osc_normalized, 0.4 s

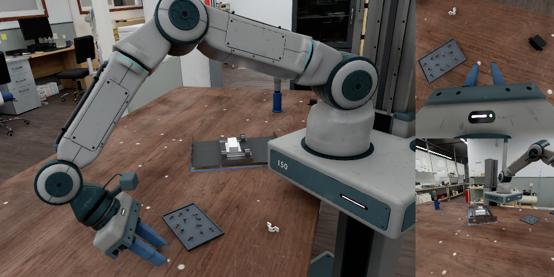R 536 -19 69, -56 29 -77, 48 87 -3, 30. Base. Camera 671 441 497, -46 -80 -40, -85 52 -7

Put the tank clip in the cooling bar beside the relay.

[-0.255, -0.275, 0.127, -0.148, -0.148, -0.397, 0.62, 0.000, 0.000, 0.000]
